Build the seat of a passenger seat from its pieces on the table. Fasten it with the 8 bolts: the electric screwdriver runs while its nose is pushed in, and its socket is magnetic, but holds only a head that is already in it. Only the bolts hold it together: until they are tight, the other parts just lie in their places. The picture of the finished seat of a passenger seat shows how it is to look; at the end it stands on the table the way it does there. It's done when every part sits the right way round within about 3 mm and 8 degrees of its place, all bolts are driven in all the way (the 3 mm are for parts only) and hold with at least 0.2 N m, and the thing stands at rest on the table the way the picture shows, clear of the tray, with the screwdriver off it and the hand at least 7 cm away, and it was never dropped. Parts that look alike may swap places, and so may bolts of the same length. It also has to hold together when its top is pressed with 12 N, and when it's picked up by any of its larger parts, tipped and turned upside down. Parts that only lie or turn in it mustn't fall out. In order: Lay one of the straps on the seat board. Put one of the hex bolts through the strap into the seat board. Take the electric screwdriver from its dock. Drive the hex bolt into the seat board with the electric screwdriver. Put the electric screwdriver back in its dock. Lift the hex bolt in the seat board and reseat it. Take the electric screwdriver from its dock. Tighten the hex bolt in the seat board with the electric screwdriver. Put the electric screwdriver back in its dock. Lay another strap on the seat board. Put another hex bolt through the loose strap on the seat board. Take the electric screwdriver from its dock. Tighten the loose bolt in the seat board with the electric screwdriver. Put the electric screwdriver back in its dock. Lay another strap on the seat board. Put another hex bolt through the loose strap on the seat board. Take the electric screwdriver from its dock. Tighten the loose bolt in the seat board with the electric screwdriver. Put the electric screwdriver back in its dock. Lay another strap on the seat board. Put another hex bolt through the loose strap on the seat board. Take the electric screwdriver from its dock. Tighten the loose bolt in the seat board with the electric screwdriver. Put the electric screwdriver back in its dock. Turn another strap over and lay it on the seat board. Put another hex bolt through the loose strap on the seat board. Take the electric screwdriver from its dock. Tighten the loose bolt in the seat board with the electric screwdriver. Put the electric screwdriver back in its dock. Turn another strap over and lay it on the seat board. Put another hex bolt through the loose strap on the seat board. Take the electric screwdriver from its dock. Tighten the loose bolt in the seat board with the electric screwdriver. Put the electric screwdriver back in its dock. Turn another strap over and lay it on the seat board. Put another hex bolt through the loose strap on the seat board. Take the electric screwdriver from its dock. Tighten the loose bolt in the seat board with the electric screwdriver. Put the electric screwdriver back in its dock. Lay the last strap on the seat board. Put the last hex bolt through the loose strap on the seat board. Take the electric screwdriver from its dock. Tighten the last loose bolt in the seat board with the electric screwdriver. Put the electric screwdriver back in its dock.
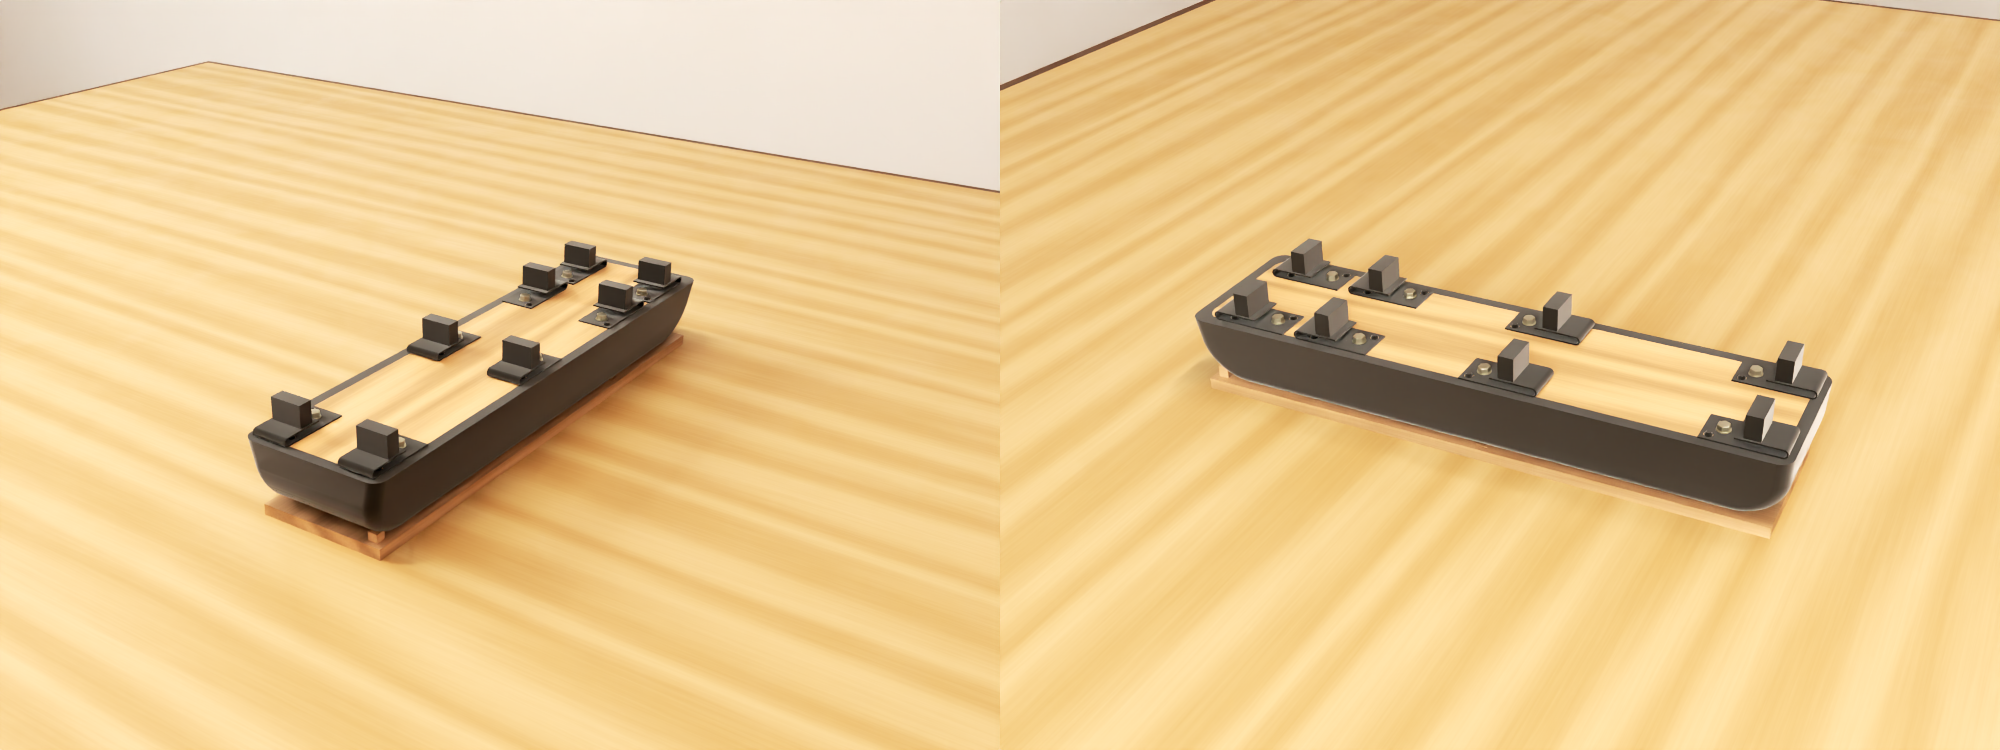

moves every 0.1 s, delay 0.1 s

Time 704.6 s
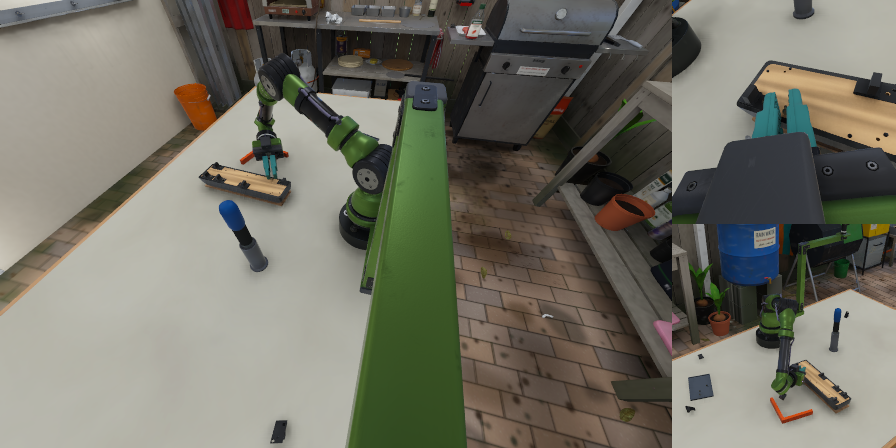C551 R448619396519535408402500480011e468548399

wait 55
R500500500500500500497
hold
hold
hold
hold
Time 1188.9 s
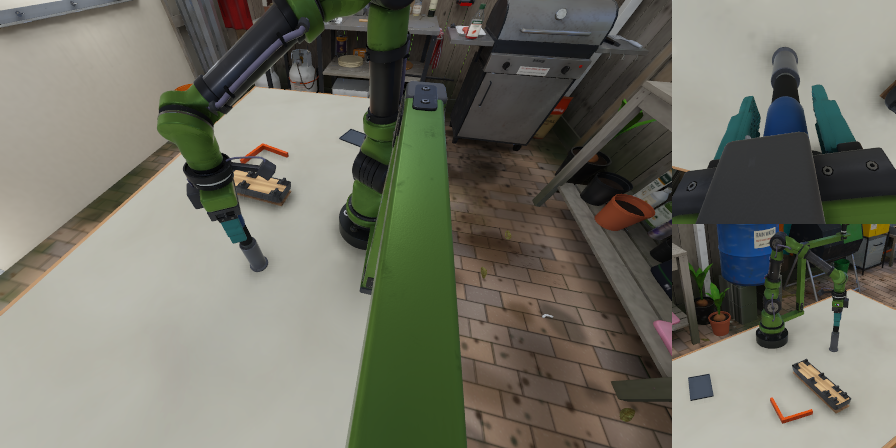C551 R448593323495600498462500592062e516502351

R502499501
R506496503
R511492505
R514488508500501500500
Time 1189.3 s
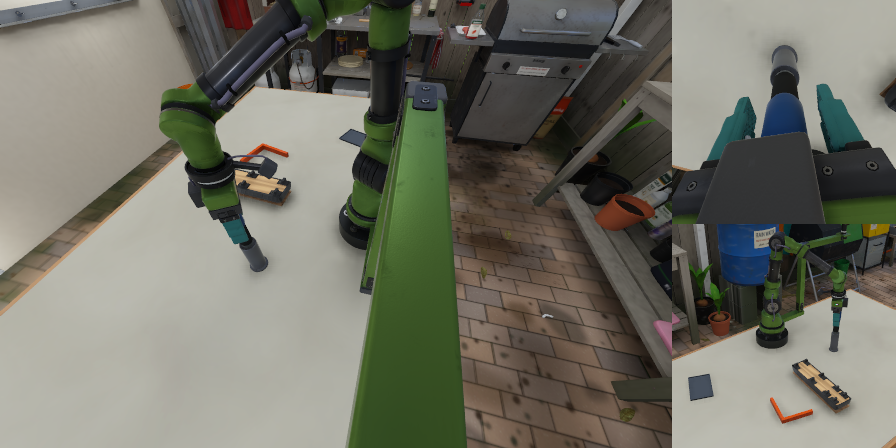C551 R449592324495600498462500592064e517502352

R515486510501503500500
R516485512501505499500e519500512
R515485514502508499500
R513485517502511498500
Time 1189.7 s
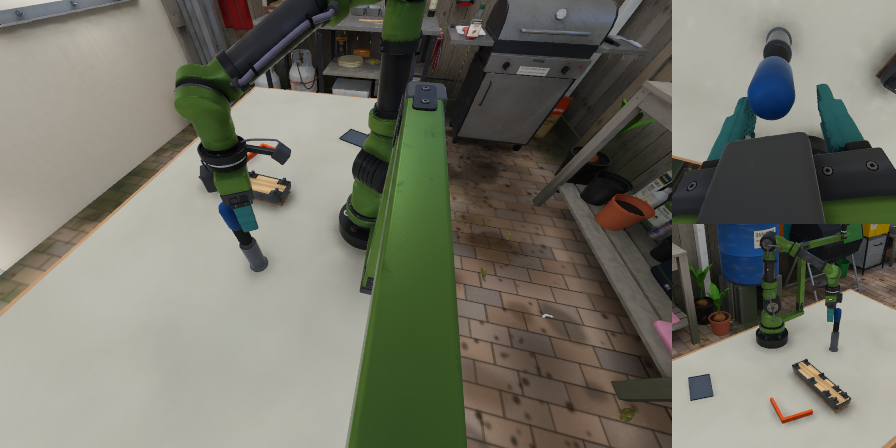C551 R456586328495600499466499594064e525501358

R513482520503516498500
R514477526504521498530
R511476532505526498500
R505479536506530498500
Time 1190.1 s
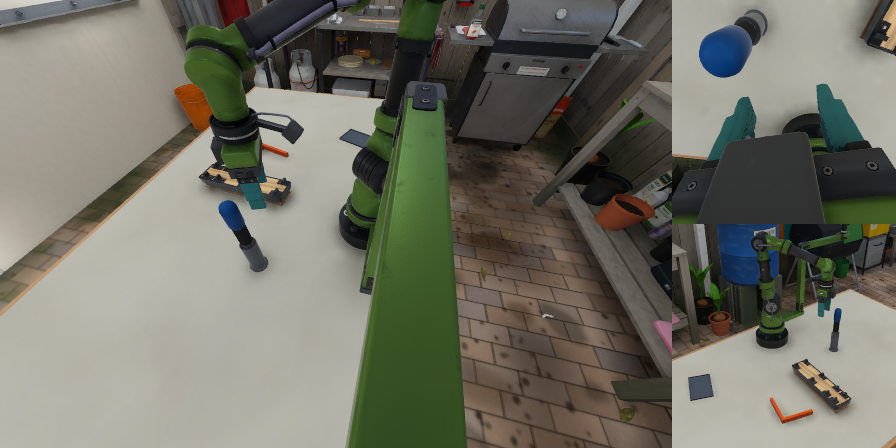C551 R462578337497600504489496599064e533502363

R497483537507532499500
R489487536508533500500
R482492533509533501500
R477495531509533502500
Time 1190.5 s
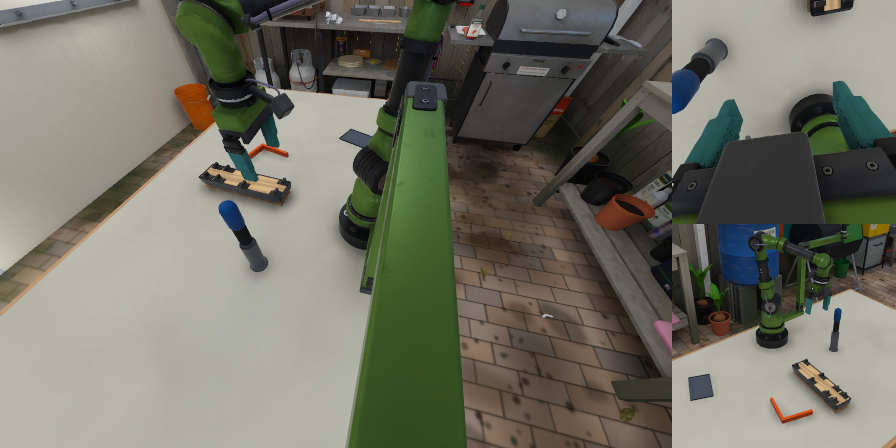C551 R461570353503599513535487593094e535502362

R475497530509532503500
R473499529510532503500
R470503526510532504500
R468508524510531506500
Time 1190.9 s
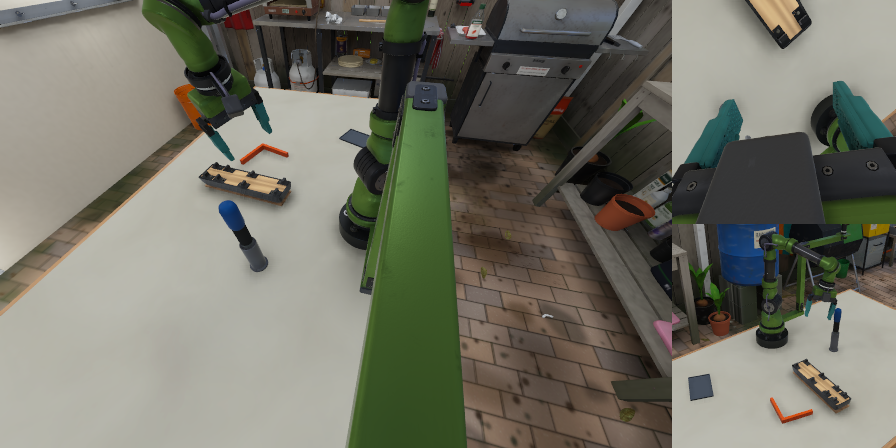C551 R451568366509597524575477562094e522501356

R466513519511531507500
R465519513512531508500
R465525507512529508500
R466530501511528509500
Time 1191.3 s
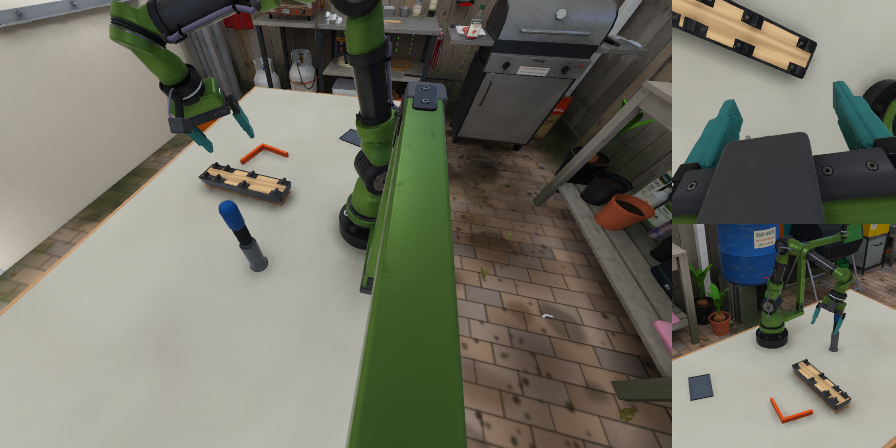C551 R436574374514593534596479516094e504504351

R467533495511525509500e458520480
R469534490510521508500
R474531488508517507500
R480527490506513506500
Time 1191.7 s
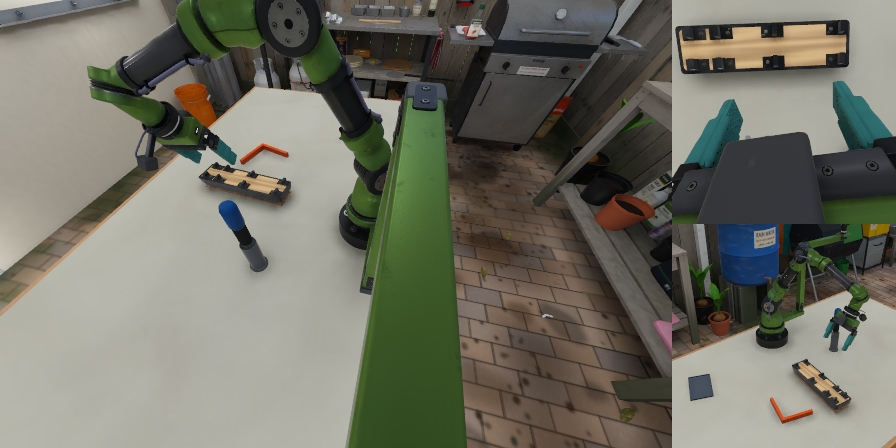C551 R422588373519588543597491476094e485513344

R485520493504509505500
R490512496502505503500
R495506498501503501500
hold
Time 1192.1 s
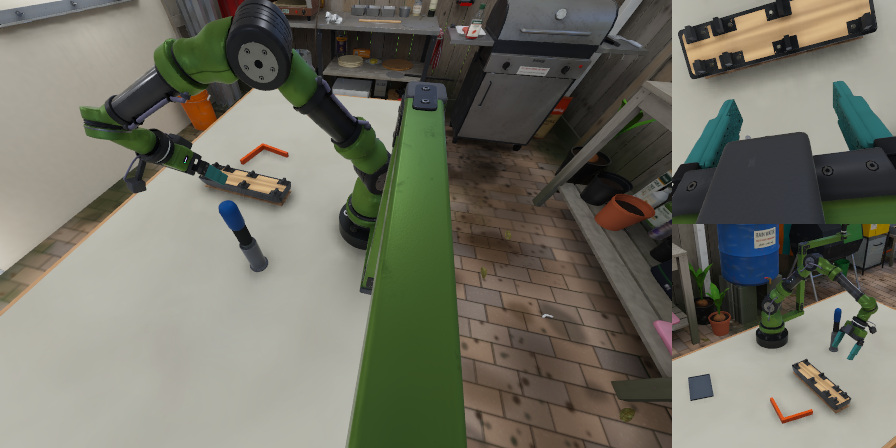C551 R415596371520587546592500461094e476519340

hold
hold
hold
hold
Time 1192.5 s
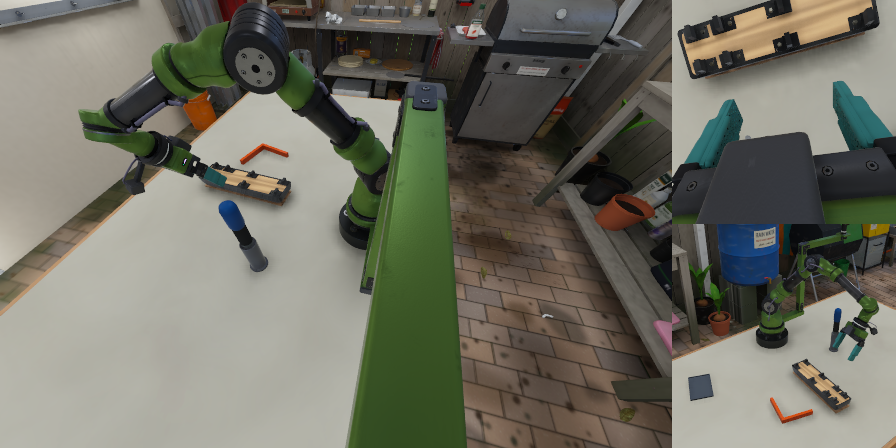C551 R415597370520586546592500460094e476520339

hold
hold
hold
hold
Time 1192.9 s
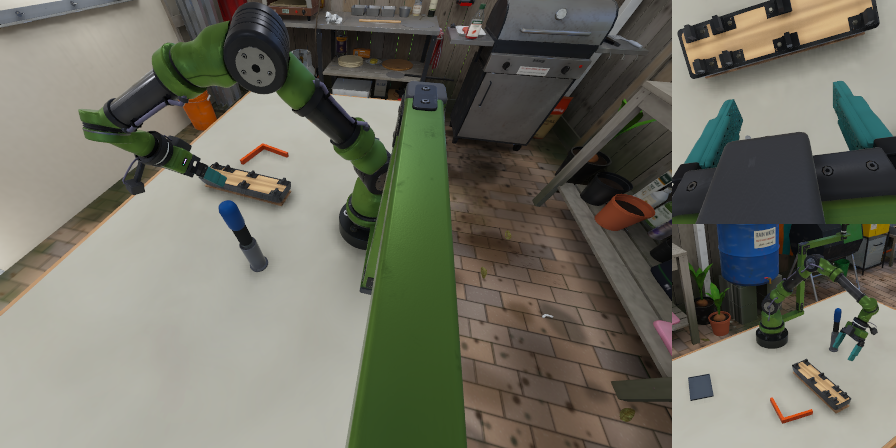C551 R415597370520586546592500460094e476520339

hold
hold
hold
hold
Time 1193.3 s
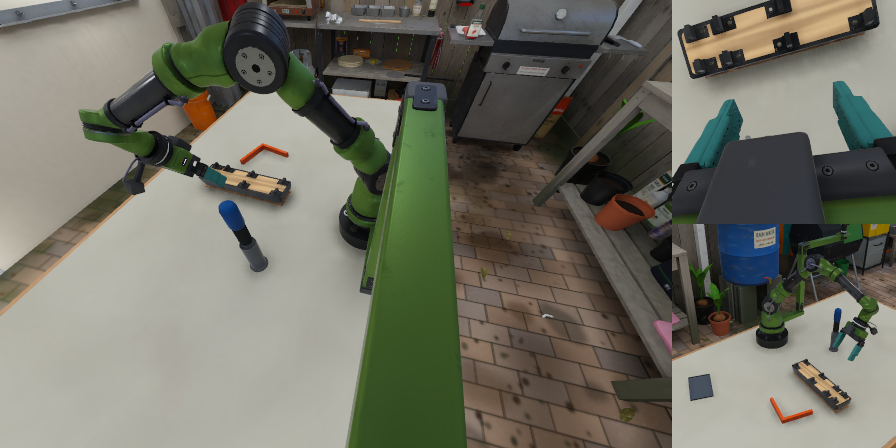C551 R415597370520586546592500460094e476520339

done
